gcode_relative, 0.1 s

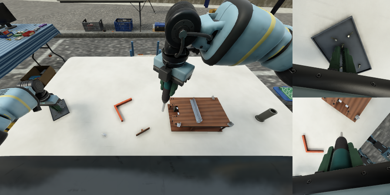R 422 -80 321, 3 -3 -100, -71 -71 0, 32. L 522 579 20, 0 -1 -100, 0 100 -1, 8. Base. Camera 156 0 609, 62 0 -78, 0 -100 0

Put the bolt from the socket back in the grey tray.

T1 G91 G1 X0.0 Y0.0 Z0.0 A0.0 B0.0 C0.0 S0.4
T2 G91 G1 X-0.9 Y0.0 Z4.2 A0.0 B0.0 C0.0 S8.8
